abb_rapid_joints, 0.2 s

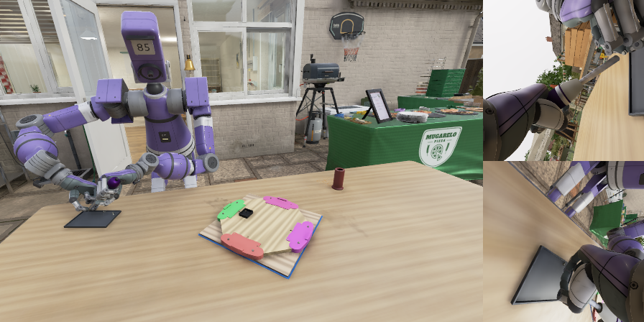R joints 76 74 -64 110 109 -51 -139, 458 -226 33, 65 32 -69, -68 66 -33, 0, tips 18 39 106, 20 51 108, 6 44 66, -10 42 59. L joints 53 5 -52 104 -27 -39 5, 563 -122 106, 85 -3 -53, -33 76 -56, 0, tips 35 -64 102, 20 -37 69, 5 -35 68, -10 -32 62. Torso joints 357. Base. Camera 1214 188 464, -92 17 -36, 19 98 -3
T_ROB_R: MoveAbsJ [75.6,74.0,-64.2,109.9,109.5,-51.0,-138.8], vmax, fine, tool0;
T_ROB_R: g_MoveTo 0.0;
T_ROB_R: Set_thumb [17.6,38.9,106.2];
T_ROB_R: Set_index [19.9,51.5,107.8];
T_ROB_R: Set_middle [6.2,44.3,66.5];
T_ROB_R: Set_ring [-9.9,41.9,58.5];
T_ROB_L: MoveAbsJ [53.4,5.2,-51.5,104.0,-27.4,-39.2,4.7], vmax, fine, tool0;
T_ROB_L: g_MoveTo 0.0;
T_ROB_L: Set_thumb [35.2,-63.7,102.2];
T_ROB_L: Set_index [19.8,-36.6,68.6];
T_ROB_L: Set_middle [5.3,-35.4,67.9];
T_ROB_L: Set_ring [-9.8,-32.4,62.4];
Set_torso [356.7];
Set_base [0.0,0.0,0.0];

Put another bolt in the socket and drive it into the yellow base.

T_ROB_R: MoveAbsJ [75.7,73.9,-64.1,109.8,109.5,-51.3,-138.7], vmax, fine, tool0;
T_ROB_R: Set_thumb [17.8,41.7,104.9];
T_ROB_R: Set_index [19.7,48.9,106.4];
T_ROB_R: Set_middle [6.2,44.3,66.4];
T_ROB_R: Set_ring [-9.9,41.2,59.2];
T_ROB_L: MoveAbsJ [53.2,5.1,-51.5,104.0,-27.3,-39.3,4.8], vmax, fine, tool0;
T_ROB_L: Set_thumb [34.3,-65.4,101.3];
T_ROB_L: Set_index [20.9,-43.8,56.9];
T_ROB_L: Set_middle [5.2,-45.6,58.2];
T_ROB_L: Set_ring [-10.5,-43.4,54.0];
Set_base [0.0,0.1,0.0];
